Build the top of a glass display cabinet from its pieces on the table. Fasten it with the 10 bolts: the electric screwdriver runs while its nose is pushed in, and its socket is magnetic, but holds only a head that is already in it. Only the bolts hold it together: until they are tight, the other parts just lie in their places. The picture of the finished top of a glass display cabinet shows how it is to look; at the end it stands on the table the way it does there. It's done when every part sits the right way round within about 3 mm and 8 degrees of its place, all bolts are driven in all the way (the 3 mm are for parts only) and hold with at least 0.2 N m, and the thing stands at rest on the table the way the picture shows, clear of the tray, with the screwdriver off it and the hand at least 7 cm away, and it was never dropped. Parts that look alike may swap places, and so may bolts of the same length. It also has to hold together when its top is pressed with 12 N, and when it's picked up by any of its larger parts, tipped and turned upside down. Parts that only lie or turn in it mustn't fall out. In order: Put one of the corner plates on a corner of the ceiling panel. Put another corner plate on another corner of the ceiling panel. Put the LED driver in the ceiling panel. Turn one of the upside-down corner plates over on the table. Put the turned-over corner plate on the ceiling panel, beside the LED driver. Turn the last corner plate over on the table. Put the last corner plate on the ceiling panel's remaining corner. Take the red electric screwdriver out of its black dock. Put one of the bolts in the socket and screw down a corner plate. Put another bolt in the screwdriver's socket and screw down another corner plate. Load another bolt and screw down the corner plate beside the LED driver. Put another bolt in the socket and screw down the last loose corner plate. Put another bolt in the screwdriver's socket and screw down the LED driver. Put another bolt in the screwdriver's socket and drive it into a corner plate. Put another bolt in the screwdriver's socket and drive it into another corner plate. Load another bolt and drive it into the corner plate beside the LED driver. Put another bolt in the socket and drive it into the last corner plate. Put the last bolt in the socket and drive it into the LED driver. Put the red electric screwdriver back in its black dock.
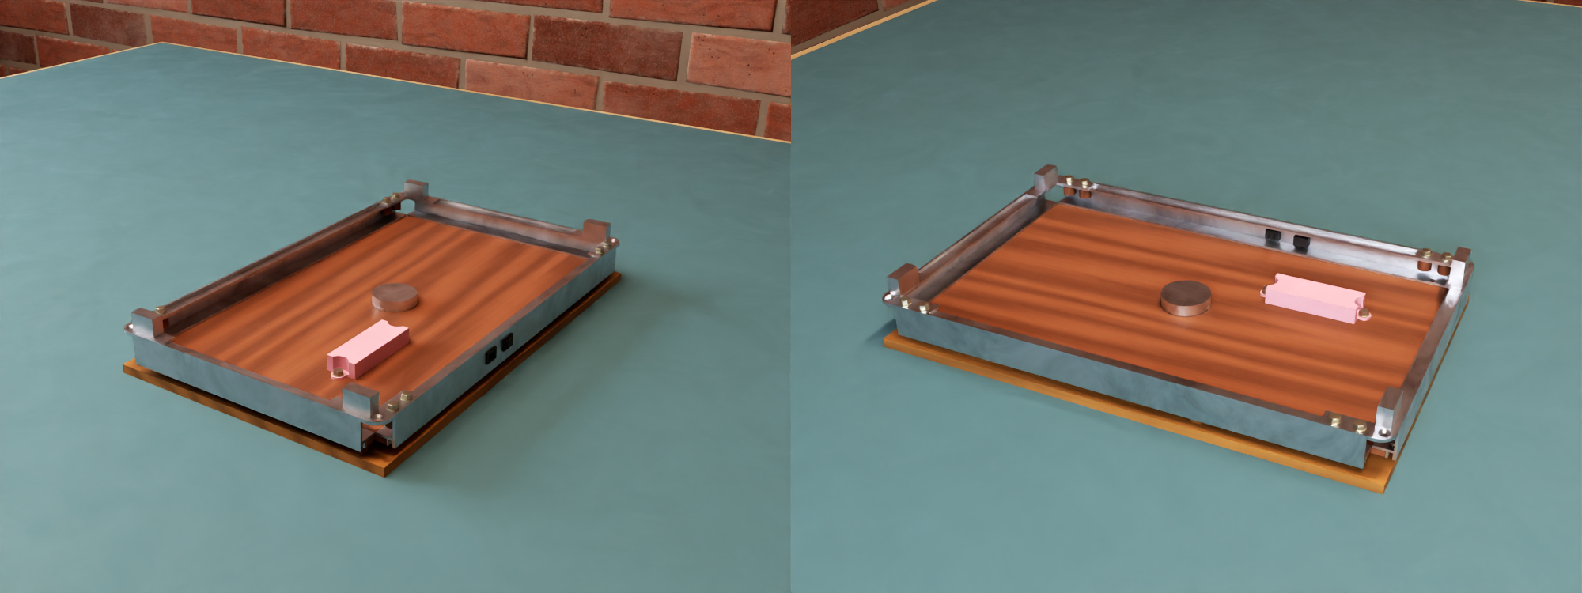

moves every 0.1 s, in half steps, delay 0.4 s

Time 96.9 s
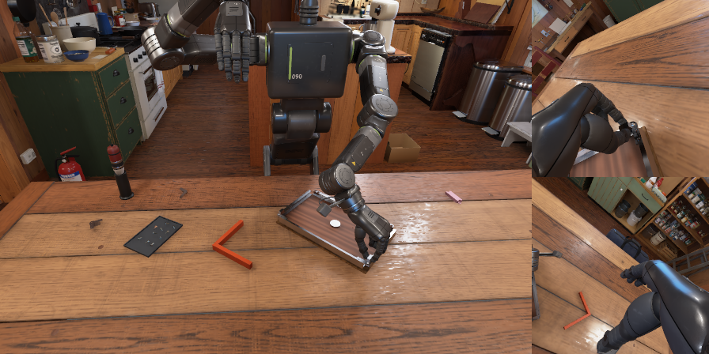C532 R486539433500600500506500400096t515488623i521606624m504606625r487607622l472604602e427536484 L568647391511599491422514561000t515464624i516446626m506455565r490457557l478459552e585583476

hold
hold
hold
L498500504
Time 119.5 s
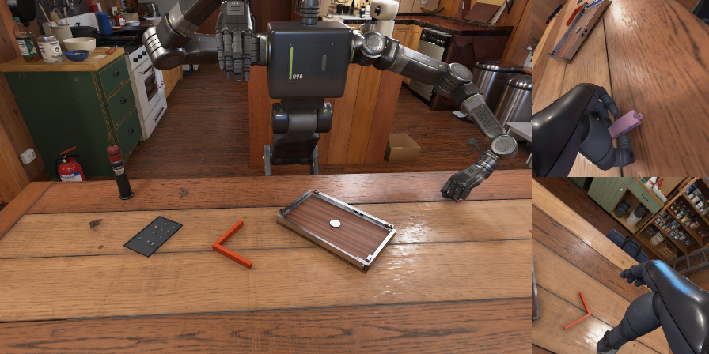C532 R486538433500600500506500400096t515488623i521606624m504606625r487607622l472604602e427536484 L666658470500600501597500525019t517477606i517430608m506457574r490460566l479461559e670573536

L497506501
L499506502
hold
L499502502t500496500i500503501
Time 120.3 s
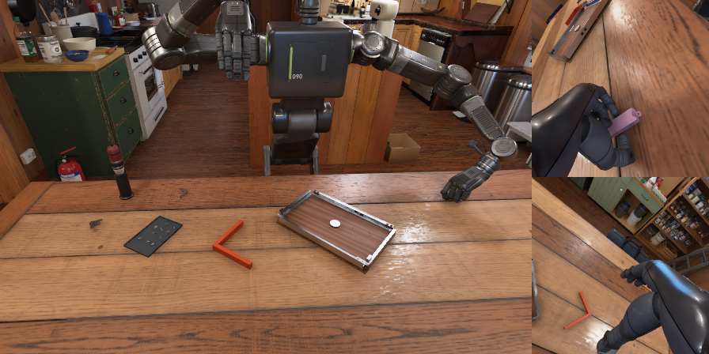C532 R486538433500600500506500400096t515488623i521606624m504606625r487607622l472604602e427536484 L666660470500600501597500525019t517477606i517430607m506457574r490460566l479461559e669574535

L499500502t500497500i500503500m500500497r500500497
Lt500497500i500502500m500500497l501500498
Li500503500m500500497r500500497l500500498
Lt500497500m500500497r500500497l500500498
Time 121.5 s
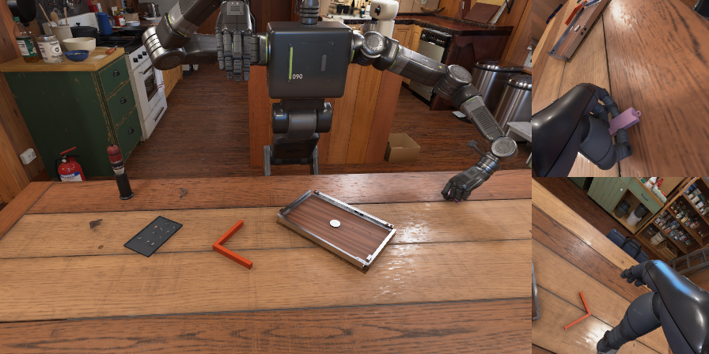C532 R486538433500600500506500400096t515488623i521606624m504606625r487607622l472604602e427536484 L666660470500600501597500525007t517469605i518437606m506456564r491459558l479460552e669574535

L500480504
L501462503t501496499i501504499r500498499
L500448500t500496499
L500444500
L500448500i500505499
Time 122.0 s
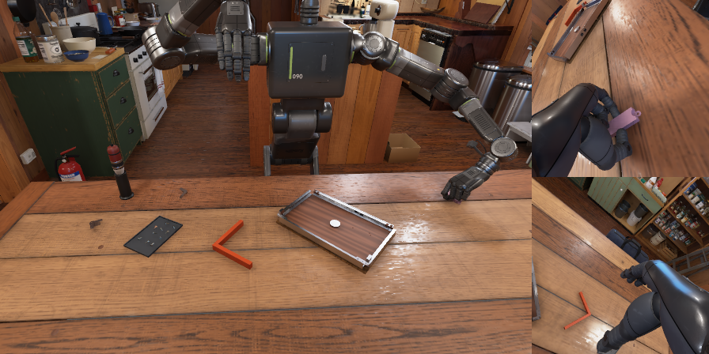C532 R486538433500600500506500400096t515488623i521606624m504606625r487607622l472604602e427536484 L665660470500600501597500524007t517469606i518437607m506456563r490458557l479459551e668579537

L500460500
hold
hold
L497498501
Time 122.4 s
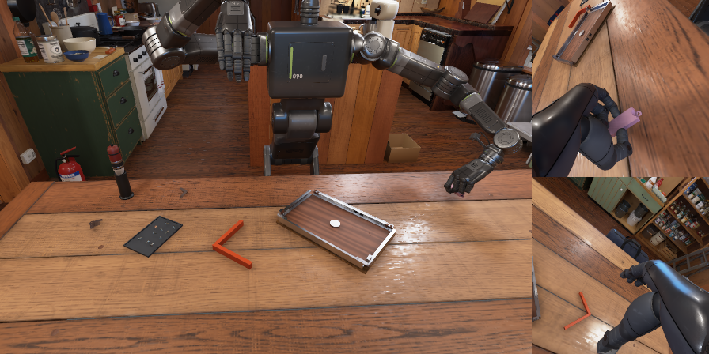C532 R486538433500600500506500400096t515488623i521606624m504606625r487607622l472604602e427536484 L666652470500600501597500525007t518469606i518437607m506456563r490457556l478458551e670575540

hold
hold
hold
hold
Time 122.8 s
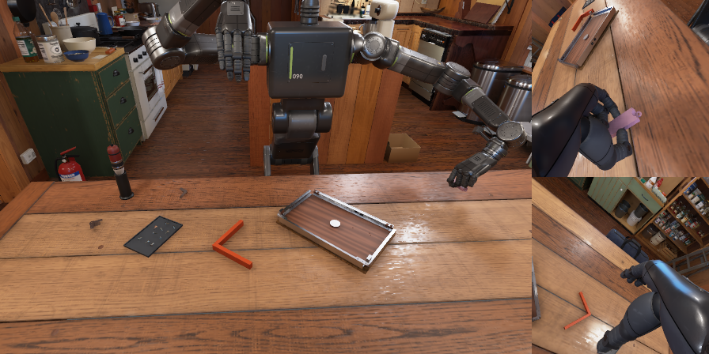C532 R486538433500600500506500400096t515488623i521606624m504606625r487607622l472604602e427536484 L666647470500600501597500525007t517469606i518437608m506456563r490457556l478458551e671573541

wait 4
Li501505497
hold
L497490501
L497470501500498500500
L490454497500496500500
L470454488500492500500
L442468477500488500500
L422486465500486500500
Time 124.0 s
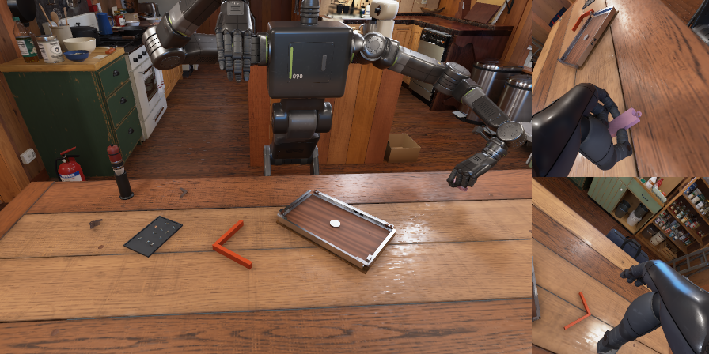C532 R486538433500600500506500400096t515488623i521606624m504606625r487607622l472604602e427536484 L666647470500600501597500525007t517469606i518437607m506456563r490457556l478458551e671573541

L410498457500484500500
L407506453499484502500
L407506453499484502500
L408508456499484502500e487528472
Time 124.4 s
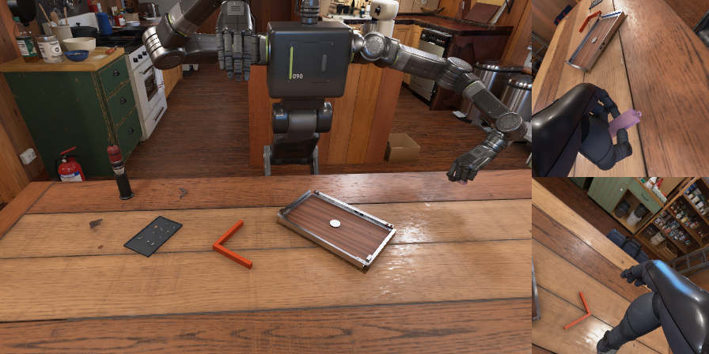C532 R486538433500600500506500400096t515488623i521606624m504606625r487607622l472604602e427536484 L661639468500600501595500530007t517469606i518437607m506456563r490457556l478458551e672569543

L407506458500484500500
L407502458500484500500
L408498456497484501500
L408500456497484501500
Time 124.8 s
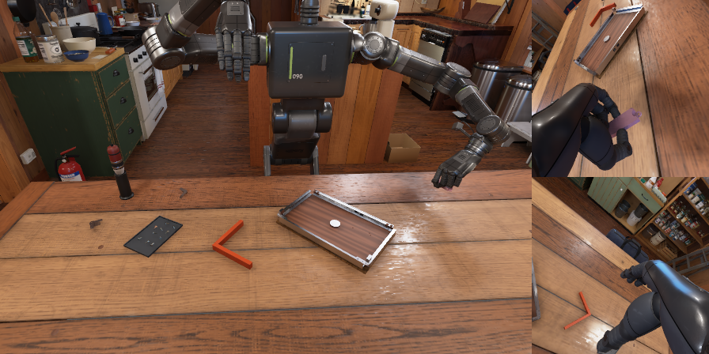C532 R486539433500600500506500400096t515488623i521606624m504606625r487607622l472604602e427536484 L641640458499600501591500541007t517469606i518437607m506456563r490457556l478458551e669575538

L407504458499486502500
L407506458500486500500
L405504457500484500500
L404502459499484502500
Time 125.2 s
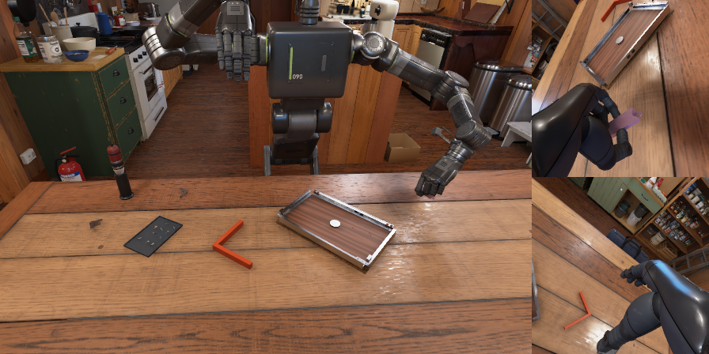C532 R486538433500600500506500400096t515488623i521606624m504606625r487607622l472604602e427536484 L625641450499600501587500550007t517469606i518437607m506456563r490457556l478458551e667580532

L404502460499484502500
L404502459498484499500
L405504457498484499500
L407506458497484501500
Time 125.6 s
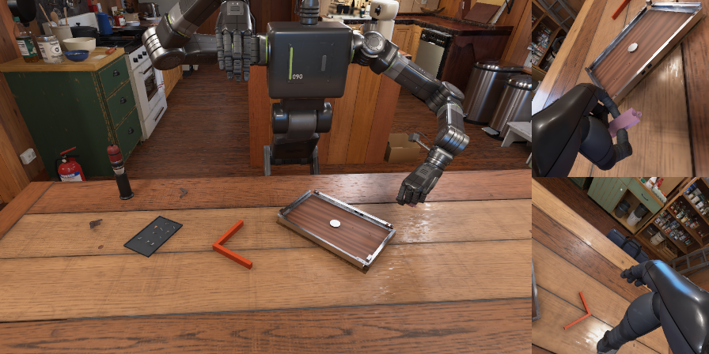C532 R486539433500600500506500400096t515488623i521606624m504606625r487607622l472604602e427536484 L607642441498600501581500558007t517469606i518437607m506456563r490457556l478458551e660587523

L416508462499486502500t500496498
L430506466500488500500
L446508474500490500500
L468518484e473508483
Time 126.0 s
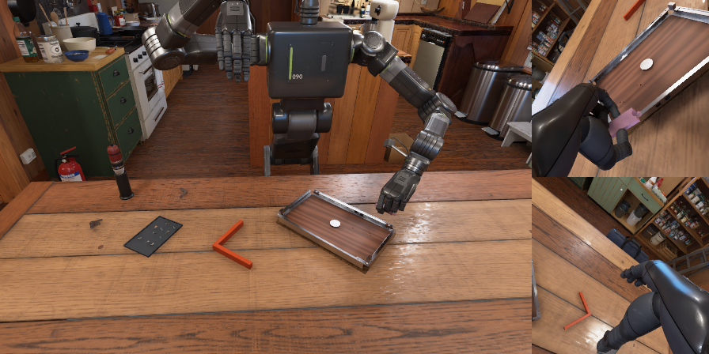C532 R486539433500600500506500400096t515488623i521606624m504606625r487607622l472604602e427536484 L586644431498600501574501568007t517469606i518437607m506456563r490457556l478458551e646595509

L486524493
L498516499
hold
hold
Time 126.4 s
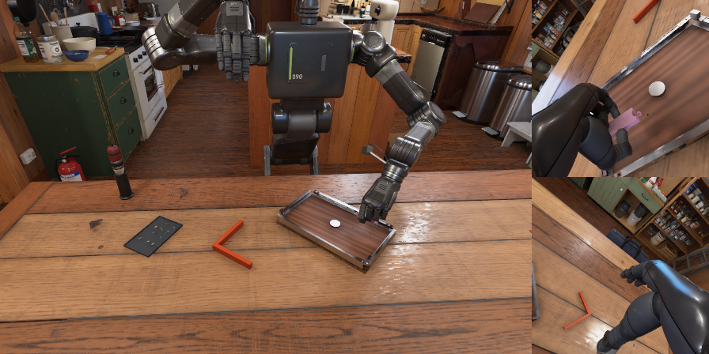C532 R486539433500600500506500400096t515488623i521606624m504606625r487607622l472604602e427536484 L573645425497600501568501573007t517469606i518437607m506456563r490457556l478458551e638598504

hold
hold
hold
hold
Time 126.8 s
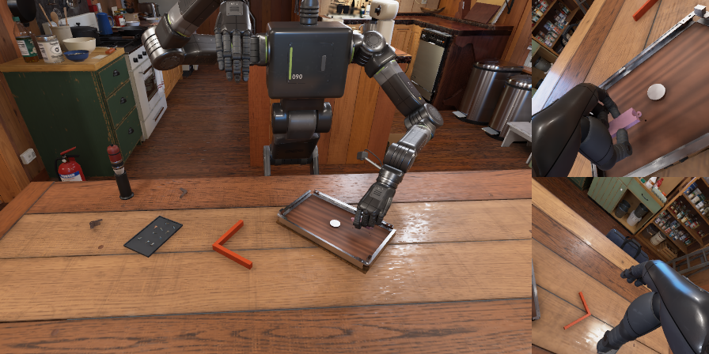C532 R486539433500600500506500400096t515488623i521606624m504606625r487607622l472604602e427536484 L571649424497600501568501574007t517469606i518437607m506456563r490457556l478458551e636599503

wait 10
Lt499496499
hold
hold
Lt500496498
hold
hold
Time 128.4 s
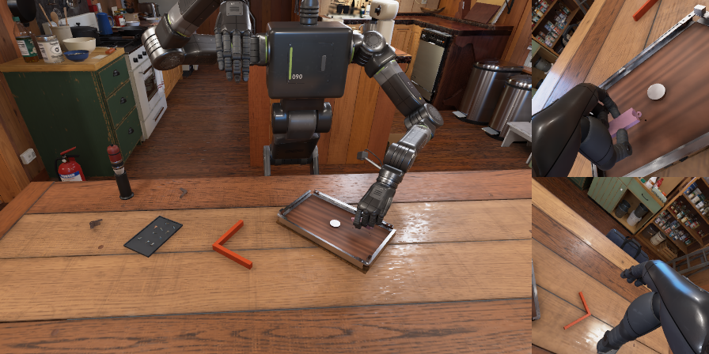C532 R486539433500600500506500400096t515488623i521606624m504606625r487607622l472604602e427536484 L572649424497600501568501574007t517469606i518438607m506456563r490457556l478458551e637599503

hold
hold
hold
hold
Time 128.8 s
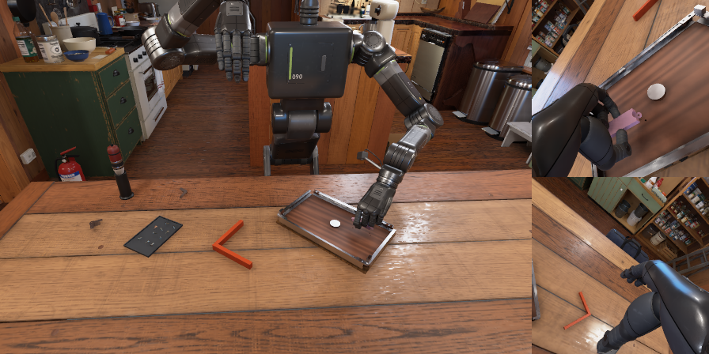C532 R486539433500600500506500400096t515488623i521606624m504606625r487607622l472604602e427536484 L572649424497600501568501574007t516469606i518437607m506456563r490457556l478458551e637599503

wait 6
L502504501
L502514501498498499500
L504524502
L504526502
L504520500t501496499
L502510501
hold
hold
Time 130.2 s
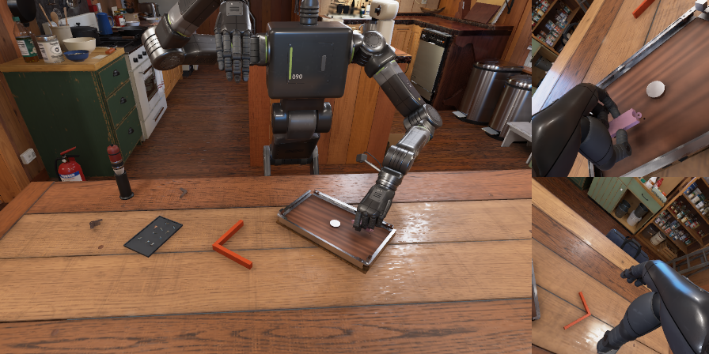C532 R486539433500600500506500400096t515488623i521606624m504606625r487607622l472604602e427536484 L572652424498600500567501574007t516469606i518437607m506456563r490457556l478458551e636600503

hold
hold
L499500502
L498504504
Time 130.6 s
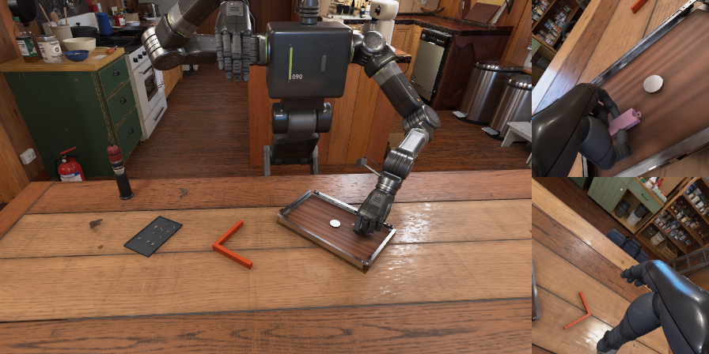C532 R486539433500600500506500400096t515488623i521606624m504606625r487607622l472604602e427536484 L572655423497600500567501574007t517469607i518438607m506456563r490457556l478458551e635601504

L498504504
L501504503
hold
L501502503
hold
L501502503
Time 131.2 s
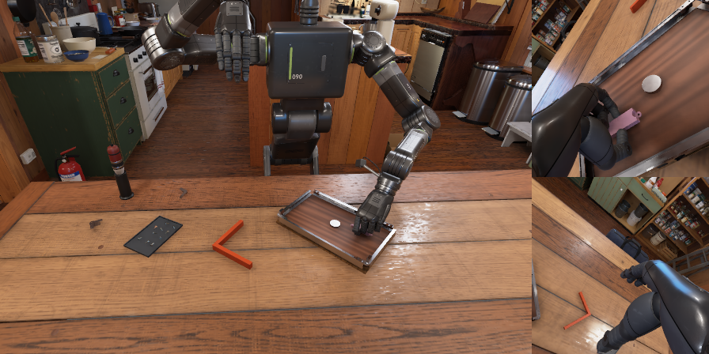C532 R486539433500600500506500400096t515488623i521606624m504606625r487607622l472604602e427536484 L572655424498600500567501574007t517469607i518438607m506456563r490457556l478458551e635601504

hold
Lt500496498
hold
hold
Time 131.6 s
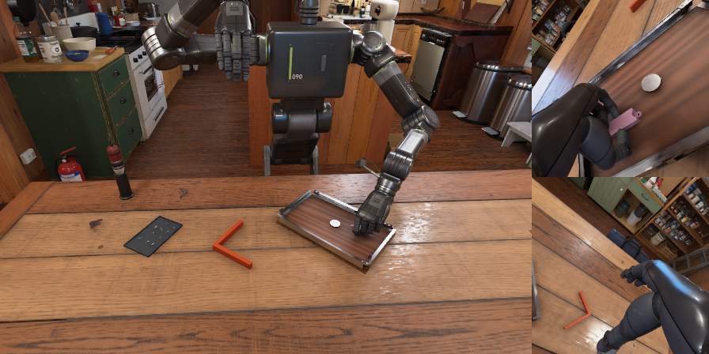C532 R486539433500600500506500400096t515488623i521606624m504606625r487607622l472604602e427536484 L572656424497600500567502574007t517469606i518438607m506456563r490457556l478458551e635601504

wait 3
Le489514508
hold
hold
Lt501496499i501504499
hold
hold
